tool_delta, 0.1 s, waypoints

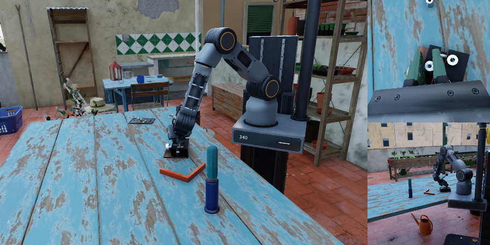R -50 449 1113, -25 64 73, 95 0 33, 16. Base. Camera 1277, -1 32 95, 100 3 0

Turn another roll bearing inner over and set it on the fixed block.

R499500501500500500508 B500500500
